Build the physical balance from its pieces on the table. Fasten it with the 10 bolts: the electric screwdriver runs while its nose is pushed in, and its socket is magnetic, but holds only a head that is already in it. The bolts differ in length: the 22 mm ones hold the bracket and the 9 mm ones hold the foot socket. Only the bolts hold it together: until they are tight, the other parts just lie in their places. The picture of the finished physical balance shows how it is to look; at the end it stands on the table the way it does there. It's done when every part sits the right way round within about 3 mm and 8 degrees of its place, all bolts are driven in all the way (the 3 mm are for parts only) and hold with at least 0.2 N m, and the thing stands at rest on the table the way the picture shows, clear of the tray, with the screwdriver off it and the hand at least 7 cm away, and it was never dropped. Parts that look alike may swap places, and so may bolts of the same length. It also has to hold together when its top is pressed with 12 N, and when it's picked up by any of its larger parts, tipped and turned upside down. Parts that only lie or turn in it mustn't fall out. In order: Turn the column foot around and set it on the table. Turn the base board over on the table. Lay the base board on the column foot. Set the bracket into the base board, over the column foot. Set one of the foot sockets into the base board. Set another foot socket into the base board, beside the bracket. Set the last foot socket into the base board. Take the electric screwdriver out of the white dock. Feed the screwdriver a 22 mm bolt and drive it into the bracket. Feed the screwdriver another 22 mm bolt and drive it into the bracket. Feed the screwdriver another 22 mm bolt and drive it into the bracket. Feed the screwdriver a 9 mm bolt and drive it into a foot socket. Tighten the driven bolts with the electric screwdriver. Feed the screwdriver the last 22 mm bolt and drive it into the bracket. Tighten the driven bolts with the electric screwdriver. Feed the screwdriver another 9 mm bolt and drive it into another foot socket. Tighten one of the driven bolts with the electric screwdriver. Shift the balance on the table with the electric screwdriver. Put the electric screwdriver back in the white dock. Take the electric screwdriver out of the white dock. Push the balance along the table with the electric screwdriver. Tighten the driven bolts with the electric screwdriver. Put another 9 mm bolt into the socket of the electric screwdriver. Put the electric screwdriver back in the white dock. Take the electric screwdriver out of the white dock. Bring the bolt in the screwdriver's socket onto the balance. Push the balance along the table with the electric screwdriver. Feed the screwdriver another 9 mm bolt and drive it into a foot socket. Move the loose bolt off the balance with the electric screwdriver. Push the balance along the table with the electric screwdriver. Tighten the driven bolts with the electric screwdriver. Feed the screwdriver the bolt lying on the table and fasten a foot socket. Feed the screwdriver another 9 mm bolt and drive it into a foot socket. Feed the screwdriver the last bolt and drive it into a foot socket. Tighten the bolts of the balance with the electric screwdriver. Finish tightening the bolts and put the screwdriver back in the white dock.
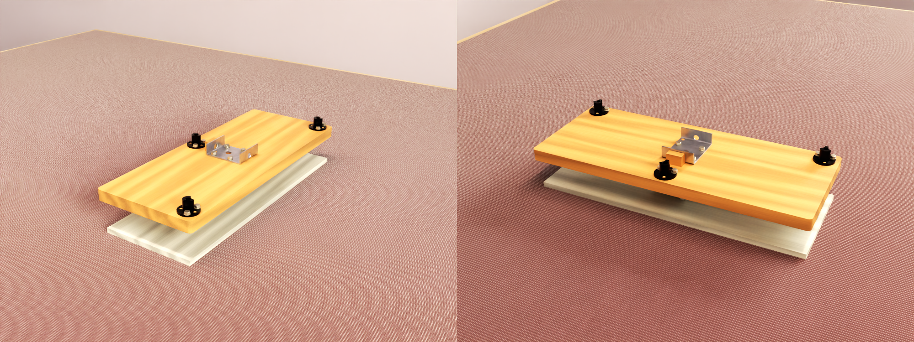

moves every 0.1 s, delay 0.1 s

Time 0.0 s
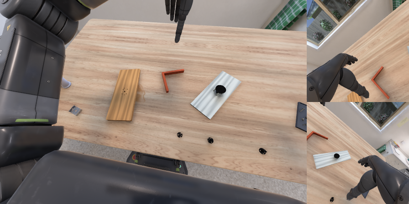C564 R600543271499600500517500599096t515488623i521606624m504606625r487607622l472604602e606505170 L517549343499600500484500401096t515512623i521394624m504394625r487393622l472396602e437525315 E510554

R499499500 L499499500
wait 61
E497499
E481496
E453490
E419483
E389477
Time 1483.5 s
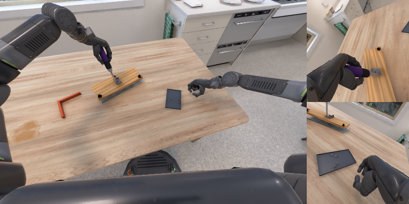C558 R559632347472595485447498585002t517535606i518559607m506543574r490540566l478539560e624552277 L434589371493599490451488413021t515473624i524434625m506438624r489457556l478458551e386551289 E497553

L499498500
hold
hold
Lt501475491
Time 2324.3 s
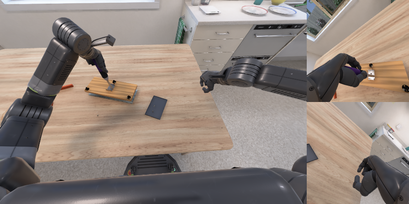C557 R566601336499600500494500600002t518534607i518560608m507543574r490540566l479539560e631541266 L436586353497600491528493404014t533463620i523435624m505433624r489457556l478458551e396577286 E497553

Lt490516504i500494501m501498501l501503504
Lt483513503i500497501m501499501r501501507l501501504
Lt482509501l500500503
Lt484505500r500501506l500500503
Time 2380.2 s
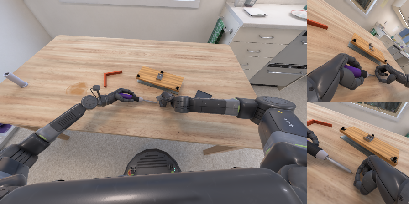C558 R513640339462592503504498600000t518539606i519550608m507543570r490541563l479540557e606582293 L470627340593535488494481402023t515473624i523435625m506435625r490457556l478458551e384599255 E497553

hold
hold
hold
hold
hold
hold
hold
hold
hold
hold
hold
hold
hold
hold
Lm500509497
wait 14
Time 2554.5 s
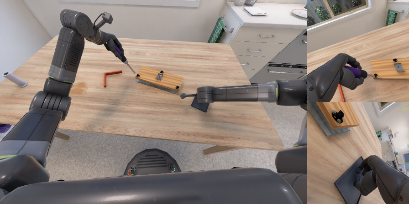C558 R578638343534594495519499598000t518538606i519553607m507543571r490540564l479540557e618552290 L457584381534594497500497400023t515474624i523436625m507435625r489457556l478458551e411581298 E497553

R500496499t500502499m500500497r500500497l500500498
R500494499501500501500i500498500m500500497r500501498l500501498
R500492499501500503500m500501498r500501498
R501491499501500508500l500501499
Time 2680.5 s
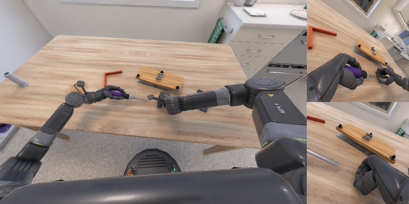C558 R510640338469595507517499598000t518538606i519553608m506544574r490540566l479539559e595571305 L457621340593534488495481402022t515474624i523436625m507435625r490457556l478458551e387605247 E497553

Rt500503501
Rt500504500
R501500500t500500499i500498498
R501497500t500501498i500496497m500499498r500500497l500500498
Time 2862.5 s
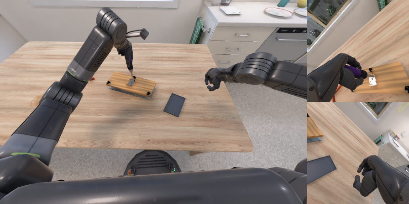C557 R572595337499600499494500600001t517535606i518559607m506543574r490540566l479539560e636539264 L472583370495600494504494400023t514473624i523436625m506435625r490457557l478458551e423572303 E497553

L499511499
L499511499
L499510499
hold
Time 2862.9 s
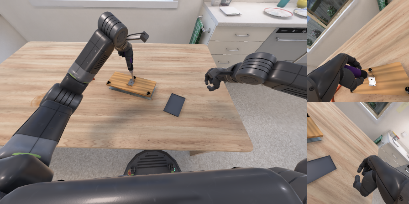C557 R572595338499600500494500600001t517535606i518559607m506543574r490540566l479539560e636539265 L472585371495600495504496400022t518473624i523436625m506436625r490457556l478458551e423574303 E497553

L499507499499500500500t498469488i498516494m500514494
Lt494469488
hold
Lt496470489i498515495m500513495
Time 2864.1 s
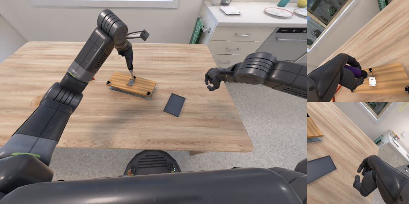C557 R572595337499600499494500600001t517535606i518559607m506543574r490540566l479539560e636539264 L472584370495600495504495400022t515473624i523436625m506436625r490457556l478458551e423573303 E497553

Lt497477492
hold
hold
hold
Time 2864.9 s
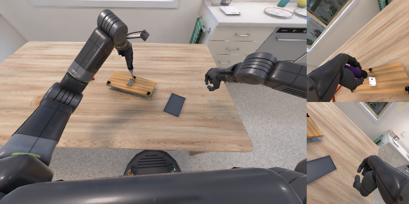C557 R572595337499600500494500600001t517535606i518559607m506543574r490540566l479539560e636539264 L472584370495600495504495400023t515474624i524436625m506435625r490457556l478458551e423573303 E497553

hold
hold
hold
hold
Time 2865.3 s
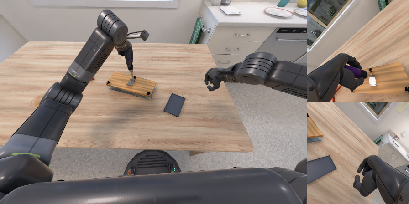C557 R572595337499600500494500600001t517535606i518559607m506543574r490540566l479539560e636539264 L472584370495600495504495400023t515474624i524436625m506435625r490457556l478458551e423573303 E497553

hold
hold
L496500499499500498500e495498499
L493500500498500496500
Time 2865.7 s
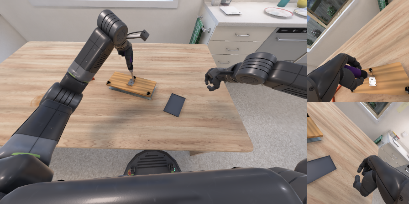C557 R572595337499600500494500600001t517535606i518559607m506543574r490540566l479539560e636539264 L472584370495600495504495400023t515474624i524436625m506435625r490457556l478458551e423573303 E497553

L489500502497500493500
L486500503497500491500t497477492
L484501503496500490500
L484501504496500490500
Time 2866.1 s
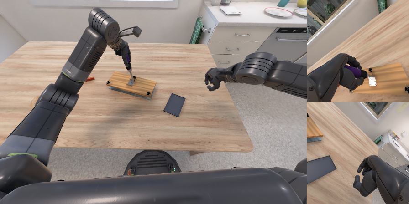C558 R566599337499600500495500600001t517535606i518559607m506543574r490540566l479539560e629544263 L462589371505600492503492400023t515474624i524436625m506435625r490457556l478458551e413578302 E497553

L484502504496500490500
L484502504496500489500
L484503503496500489500
L485503503497501490500
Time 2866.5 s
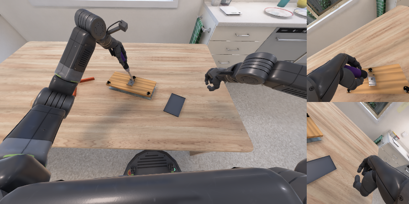C557 R572595337499600500494500600001t517535606i518559607m506543574r490540566l479539560e636539264 L462585373522597486502485401022t514473624i524436625m506435625r490457556l478458551e415575299 E497553

L486503503497500491500t497477493
L487503503497500491500
L489500502497500493500
L493496501
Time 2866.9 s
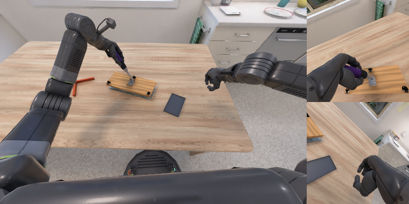C558 R566599337499600500495500600001t517535606i518559607m506543574r490540566l479539560e630544263 L452591374532593482499482402023t514474624i524436625m506435625r490457556l478458551e407582297 E497553

L497489500
L498483499
L499481499i498510497
L499483499t500476493
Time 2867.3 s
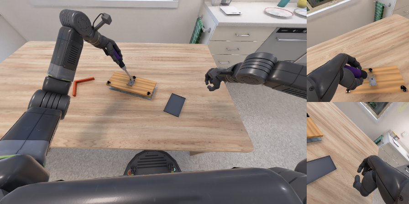C558 R566599336500600500495500600001t517535606i518559607m506543574r490540566l479539560e630544263 L451588375533592481499481402023t513474624i524437625m506435625r490457556l478458551e407580298 E497553

L499489500
L499494499t500476492
hold
hold
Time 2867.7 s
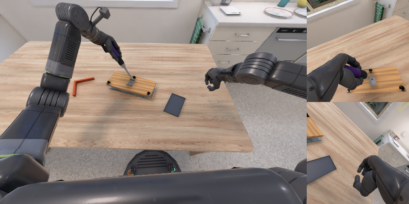C558 R566599336500600499495500600001t517535606i518559607m506543574r490540566l479539560e630544263 L451584375533592481499481402023t513474624i523436625m506435625r490457556l478458551e407578299 E497553

L499498499
hold
hold
Lt501477492
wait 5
Li498511496
hold
hold
hold
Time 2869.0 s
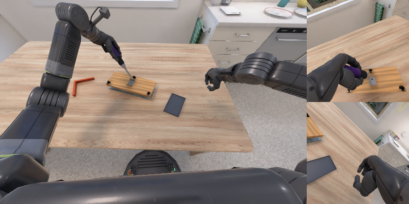C558 R566599336500600499495500600001t517535606i518559607m506543574r490540566l479539560e630544263 L451584375533592481499481402023t513474624i523437625m506435625r490457556l478458551e407578299 E497553

Lt501476493
hold
hold
hold
Lt502476492
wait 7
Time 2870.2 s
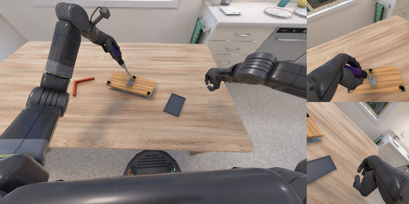C558 R566599336500600499495500600001t517535606i518559607m506543574r490540566l479539560e630544263 L451584375533592481499481402023t514474624i523436625m506435625r490457556l478458551e407578299 E497553

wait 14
L501497498501500502500i499511496
L504496497502499506500
L509493495504499511500
L514492494506498516500
L517493493507498519500
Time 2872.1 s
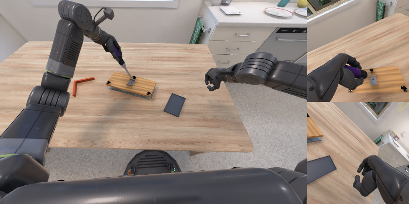C558 R566599336500600499495500600001t517535606i518559607m506543574r490540566l479539560e630544263 L452584374526595484501483401023t514474624i524436625m506435625r490457556l478458551e408577300 E497553

L517495492507498520500
L514499493506498516500
L510502495504498511500
L504503497502499506500
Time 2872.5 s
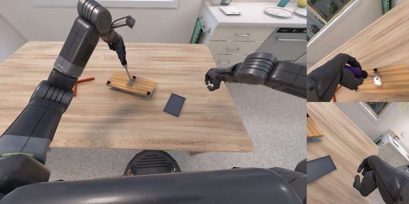C558 R566600336499600500495500600001t517535606i518559607m506543574r490540566l479539560e629544263 L458582372501600494507494400023t514474624i524436625m506435625r490457556l478458551e411574302 E497553

L501502499
L500501499
hold
hold
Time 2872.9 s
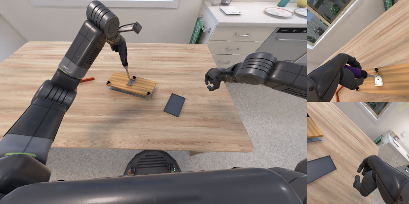C558 R566599336500600499495500600001t517535606i518559607m506543574r490540566l479539560e629544263 L459584372496600496508496400023t514474624i524436625m507435625r490457556l478458551e413575303 E497553

Lt502476493
hold
Lt502476492
hold
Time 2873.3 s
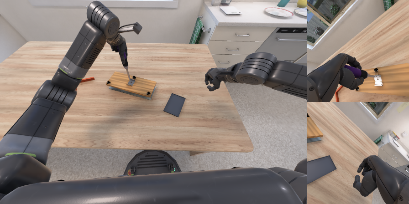C558 R566600336499600499495500600001t517535606i518559607m506543574r490540566l479539560e629544263 L459584372496600496508496400023t515474624i524436625m507435625r490457556l478458551e413575303 E497553

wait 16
Lt501477492
hold
hold
hold
hold
hold
L498499498
L497501497
L497503498
L498505499
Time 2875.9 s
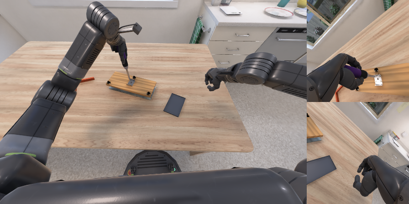C558 R566600336499600499495500600001t517535606i518559607m506543574r490540566l479539560e629544263 L459585371496600496508496400023t515474624i524436625m507435625r490457556l478458551e412575302 E497553

L499505500
L499504500
L499502499
L499502499
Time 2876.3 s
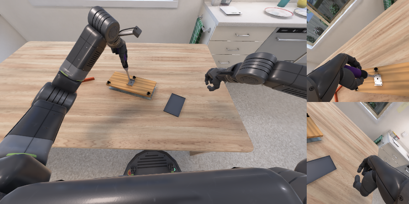C558 R566600336499600499495500600001t517535606i518559607m506543574r490540566l479539560e629544263 L459587372496600496508496400023t515474624i524436625m507435625r490457556l478458551e412577302 E497553

hold
L499499499
Li498511497
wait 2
L499500499t501472490i498513495m499513494
L499504499t502469489i498514495m499515494
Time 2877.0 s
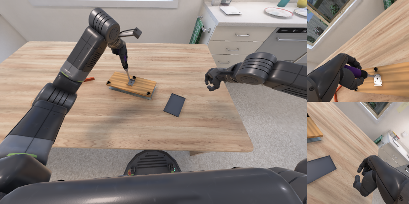C558 R566600337499600500495500600001t517535606i518559607m506543574r490540566l479539560e629544263 L459588372496600496508496400023t515474624i523436625m507435625r490457556l478458551e412577302 E497553

L499509499t502469488i498515495
L498511499
L498512499
L498509499t502468488
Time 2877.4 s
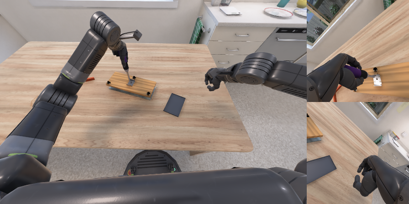C557 R572595337499600500494500600001t517535606i518559607m506543574r490540566l479539560e636539265 L465585372496600496509497400022t517474624i524437625m506437625r490457556l478458551e418573301 E497553

hold
Lt495469488m501512495
Lt492469488i498516494
Lm500513494
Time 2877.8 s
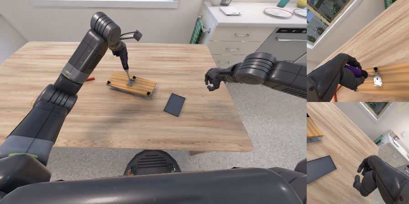C557 R572595338499600500494500600001t517535606i518559607m506543574r490540566l479539560e636539265 L465585372496600496509497400022t518473624i524436625m506437625r490457556l478458551e418573302 E497553

L499508499t497470489i497513495m500512495
L499504499t498472490i497512496
L499501499t498473491i498511496m500511496
L500499499t498474491
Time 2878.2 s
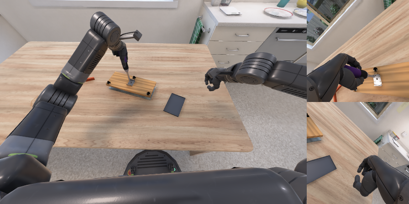C557 R572595338499600500494500600001t517535606i518559607m506543574r490540566l479539560e636539265 L465585372496600496509496400022t516474624i523437625m506436625r490457556l478458551e418573301 E497553

L500498499t497475492
Lm500510496
Li498511497
hold
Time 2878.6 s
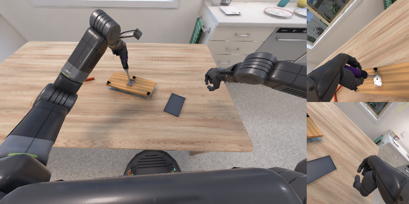C557 R572595337499600499494500600001t517535606i518559607m506543574r490540566l479539560e636539264 L465584372496600496509496400022t515474624i524437624m506436625r490457556l478458551e419573301 E497553

Lt498475492i498510497
Lt498476492
hold
hold
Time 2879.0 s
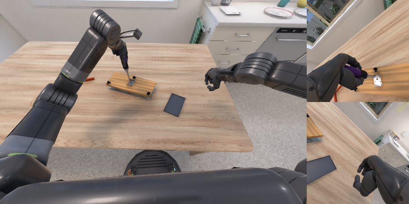C557 R572595337499600500494500600001t517535606i518559607m506543574r490540566l479539560e636539264 L465584372496600496509496400022t515474624i523437625m506436625r490457556l478458551e419573301 E497553

Lt497476492
hold
hold
hold
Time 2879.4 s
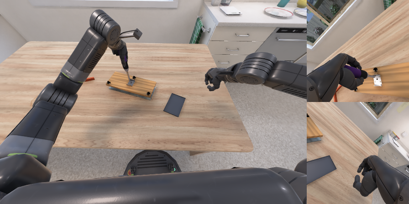C557 R572595337499600500494500600001t517535606i518559607m506543574r490540566l479539560e636539264 L465584372496600496509496400022t515474624i523437625m506436625r490457556l478458551e419573301 E497553

hold
hold
hold
hold
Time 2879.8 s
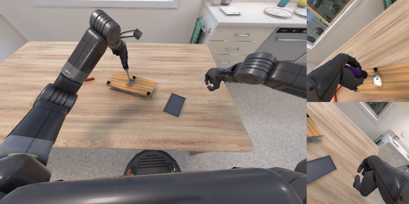C557 R572595337499600500494500600001t517535606i518559607m506543574r490540566l479539560e636539264 L465584372496600496509496400022t515474624i523437625m506436625r490457556l478458551e419573301 E497553

hold
hold
hold
hold
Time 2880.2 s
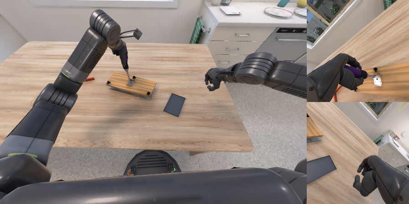C557 R572595337499600500494500600001t517535606i518559607m506543574r490540566l479539560e636539264 L465584372496600496509496400022t515474624i523437625m506436625r490457556l478458551e419573301 E497553

L498501499
L495501500499500498500
L491501501498500495500
L486501503498500492500
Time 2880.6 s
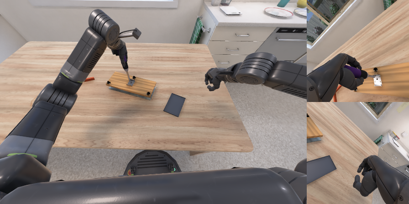C557 R572595337499600500494500600001t517535606i518559607m506543574r490540566l479539560e636539264 L464584372499600495509495401022t515474624i523437625m506436625r490457556l478458551e418573301 E497553

L484501503497500490500
L483502504496500490500
L484502504497500490500e489501494
L484503504497500490500
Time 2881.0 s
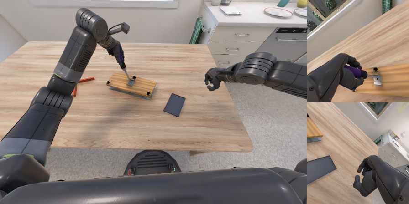C557 R572595337499600500494500600001t517535606i518559607m506543574r490540566l479539560e636539264 L459584374513599490508489401022t515474624i523437625m506436625r490457556l478458551e414574299 E497553

L484504504497500490500
L484505504496500490500
L484505503497500490500
L485505503497500491500
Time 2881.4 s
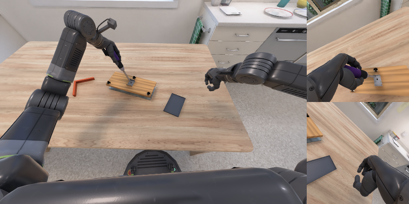C557 R572595338499600500494500600001t517535606i518559607m506543574r490540566l479539560e637539265 L454586376525596486506484401022t514474624i523437625m506436625r490457556l478458551e412574297 E497553

L487503502498500492500
L491499501498500495500
L494494500
L497487501500500500500
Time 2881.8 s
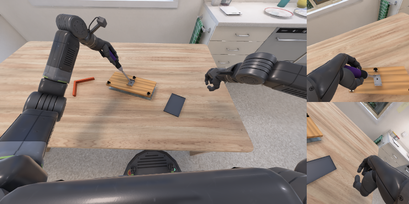C558 R566600337500600499495501600001t517535606i518559607m506543574r490540566l479539560e630544263 L444591377535592482503480402022t514474624i523437625m506436625r490457556l478458551e404580296 E497553

L498483501
L499482500
L498486499
L499491499
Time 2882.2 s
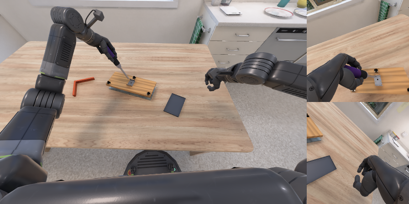C558 R566599336500600500495500600001t517535606i518559607m506543574r490540566l479539560e630544263 L443586377535592483503480402022t514474624i523437625m506436625r490457556l478458551e404577297 E497553

L499496499
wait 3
Lt499476492
L501498498
L504497496501500502500
L509495493502501505500i498511496
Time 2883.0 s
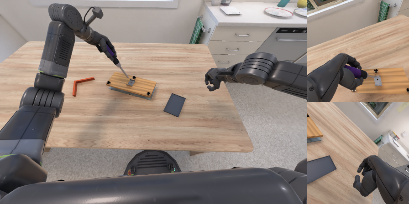C558 R566600336500600499495500600001t517535606i518559607m506543574r490540566l479539560e630544263 L443585377535592483503480402022t514474624i523437625m506436625r490457556l478458551e404576298 E497553

L516493489503501509500
L523492485504501513500
L530493481505502517500
L534494480505502518500
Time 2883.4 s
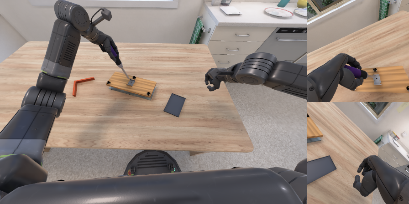C558 R566600336500600499495500600001t517535606i518559607m506543574r490540566l479539560e630544263 L449584373523596486504485401022t514474624i523437625m506436625r490457556l478458551e405576298 E497553

L533496481505502517500t500476492
L528498484504502514500
L520501487503502511500
L512502491502501507500
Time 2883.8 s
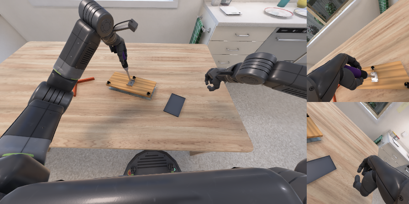C558 R566600337499600499495500600001t517535606i518559607m506543574r490540566l479539560e629544263 L462583366498600493504494400022t514474624i523437625m506436625r490457556l478458551e412575302 E497553

L505502495
L501502498
L499500499
hold
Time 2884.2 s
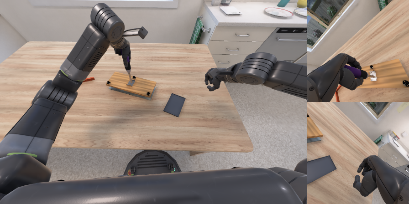C558 R566600337500600499495500600001t517535606i518559607m506543574r490540566l479539560e629544263 L464584365494600495504495400022t514474624i523437625m506436625r490457556l478458551e413575302 E497553

L499498499500500500500
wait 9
Lt501476492
hold
hold
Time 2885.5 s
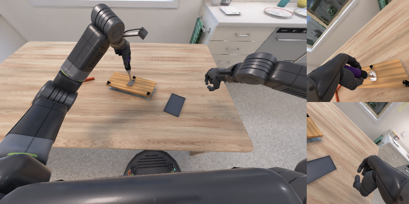C558 R566600336499600499495500600001t517535606i518559607m506543574r490540566l479539560e629544263 L464584365494600494504495400022t514474624i523437625m506436625r490457556l478458551e413575303 E497553

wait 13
L500499498
L501501498
L501504498
L500505498
